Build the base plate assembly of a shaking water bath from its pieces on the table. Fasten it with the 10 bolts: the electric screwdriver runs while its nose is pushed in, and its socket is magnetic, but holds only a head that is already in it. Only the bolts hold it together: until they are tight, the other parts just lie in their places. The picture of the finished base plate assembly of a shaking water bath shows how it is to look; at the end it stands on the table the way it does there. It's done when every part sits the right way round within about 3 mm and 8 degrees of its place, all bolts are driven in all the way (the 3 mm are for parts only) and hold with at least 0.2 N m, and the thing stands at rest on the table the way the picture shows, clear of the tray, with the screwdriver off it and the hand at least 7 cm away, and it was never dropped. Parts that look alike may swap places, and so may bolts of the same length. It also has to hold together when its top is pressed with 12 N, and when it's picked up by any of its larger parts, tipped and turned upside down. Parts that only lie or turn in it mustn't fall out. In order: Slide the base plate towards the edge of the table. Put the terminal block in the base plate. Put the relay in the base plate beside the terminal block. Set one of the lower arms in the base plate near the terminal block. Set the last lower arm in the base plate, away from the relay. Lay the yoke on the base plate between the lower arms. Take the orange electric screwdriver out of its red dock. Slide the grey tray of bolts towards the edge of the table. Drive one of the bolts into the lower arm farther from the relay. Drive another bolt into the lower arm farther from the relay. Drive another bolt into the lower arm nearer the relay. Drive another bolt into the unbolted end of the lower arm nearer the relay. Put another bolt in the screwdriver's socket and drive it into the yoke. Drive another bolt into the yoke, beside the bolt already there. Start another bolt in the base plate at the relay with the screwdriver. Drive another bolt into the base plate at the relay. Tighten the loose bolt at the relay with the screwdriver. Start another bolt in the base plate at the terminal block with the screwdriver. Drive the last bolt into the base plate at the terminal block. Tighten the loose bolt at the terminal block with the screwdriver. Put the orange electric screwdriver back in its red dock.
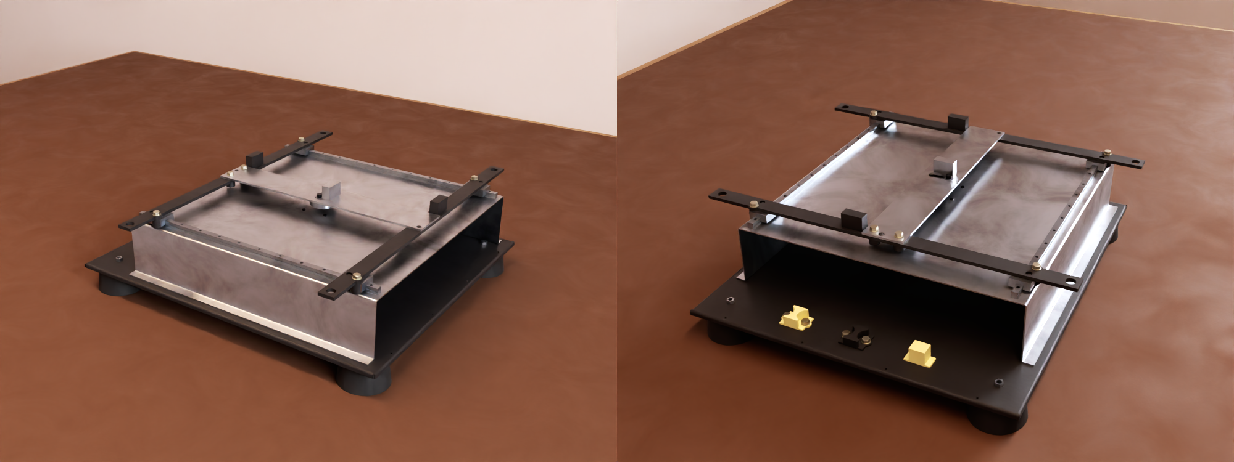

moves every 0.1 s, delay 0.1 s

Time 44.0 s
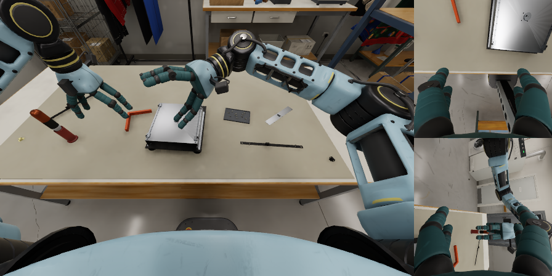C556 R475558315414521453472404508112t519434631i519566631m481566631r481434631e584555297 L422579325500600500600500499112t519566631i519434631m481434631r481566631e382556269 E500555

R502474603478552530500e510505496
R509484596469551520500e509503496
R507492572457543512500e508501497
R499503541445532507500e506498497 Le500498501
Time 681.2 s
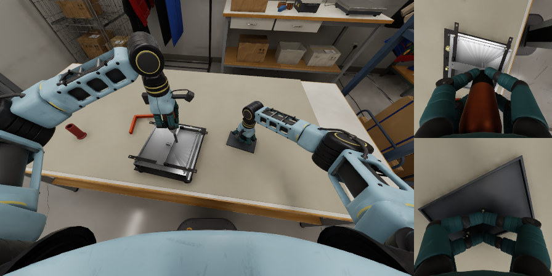C556 R550662352501600501431500572000t518495608i519505608m481506609r481494609e586583289 L469594325502600501499501400006t521510628i519488630m481497629r481507630e402558291 E500555

Rm500492495
Rt500505497i500493495m500492494r500508494
Rt500505496m500491493r500509493
Ri500492494
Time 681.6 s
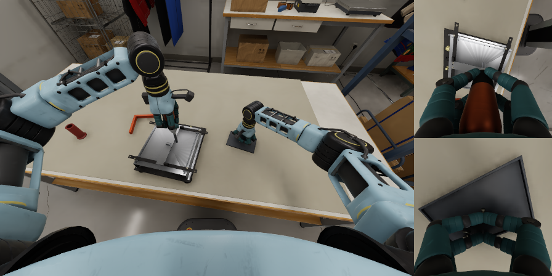C556 R550662353501600501431500572000t519496608i519505608m481505609r481494609e586583289 L469594325502600501499501400006t521510628i519488630m481497629r481507630e402558291 E500555

Ri500491493m500490492r500510492
hold
hold
R500499499
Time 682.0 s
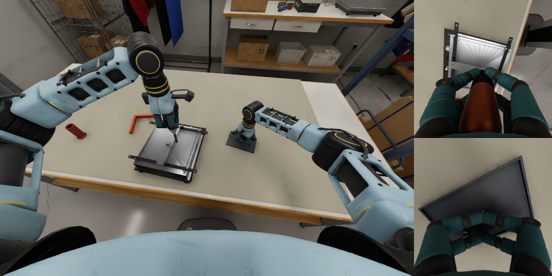C556 R550662353501600501431500572000t519496608i519505608m481505609r481495608e586583289 L469594325502600501499501400006t521510628i519488630m481497629r481507630e402558291 E500555

R500497500
R499494500
R500489499
R500486498
R501484498
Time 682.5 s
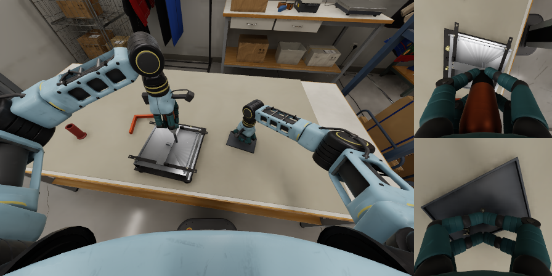C556 R549659353501600501431500572000t519496608i519505608m481505609r481495608e587582289 L469594325502600501499501400006t521510628i519488630m481497629r481507630e402558291 E500555

R501485498
R500488499
R500492499
hold
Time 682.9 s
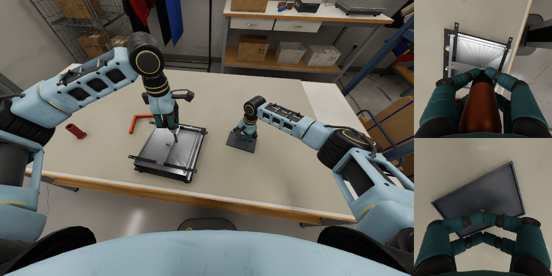C556 R549655353501600501431500572000t519496608i519505608m481505609r481495608e588581289 L469594325502600501499501400006t521510628i519488630m481497629r481507630e402558291 E500555

R500498500
hold
hold
hold
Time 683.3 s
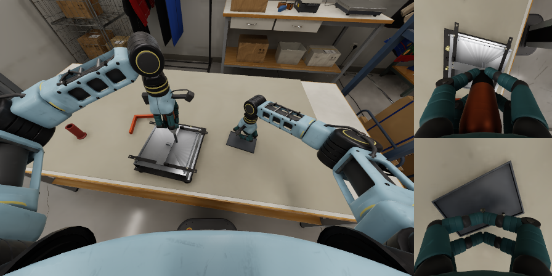C556 R549654353501600501431500572000t519496608i519505608m481505609r481495608e588581289 L469594325502600501499501400006t521510628i519488630m481497629r481507630e402558291 E500555

hold
hold
hold
Rm500491493
Rr500509493
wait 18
R500497498
R500493498
R500487496500502500500e505493502
R499482490500506500500 Le500498500
R498480479500512500500e517493495
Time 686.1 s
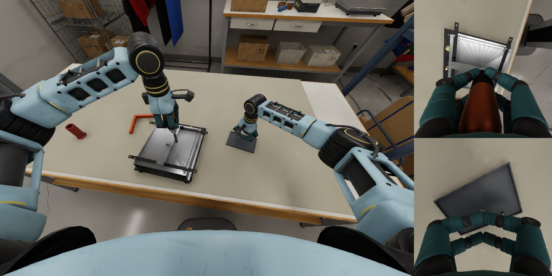C556 R549652353501600501431500572000t519496608i519505608m481505609r481495609e589580289 L469594325502600501499501400006t521510628i519488630m481497629r481507630e402558291 E500555

R495482466500520500500 Le499497500
R494488455499527501500
R494492446499533501500
R494496443499535501500
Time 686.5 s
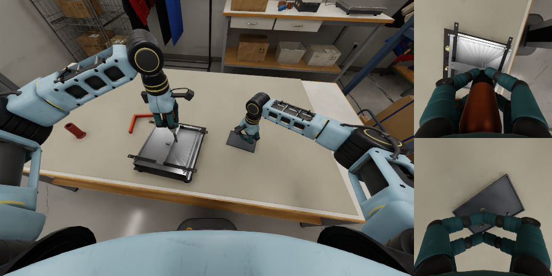C556 R548645343501600502447499585000t519496608i519505608m481505609r481495609e597577285 L469593325502600501499501400006t521510628i519488630m481497629r481507630e402556291 E500555

R494497445498533502500
R494496453498529504500e518500481
R494496462498524506500
R494496472498518509500 L501499499
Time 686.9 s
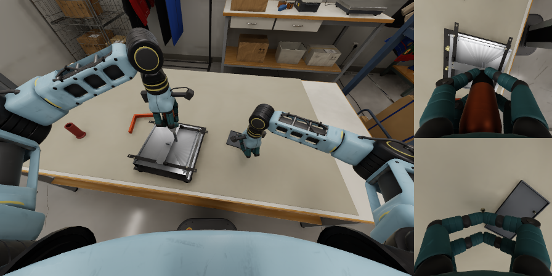C556 R545644323499600501488499599000t519496608i519505608m481505609r481495609e607578276 L469593325502600501499501400006t521510628i519488630m481497629r481507630e402556291 E500555

R493497482498511513500 L504499498501499499500
R492497490498505516500 L509499497501499497500
R492498494499502517500 L515500496501500495500
R492499497500500518500 L520501494500500493500
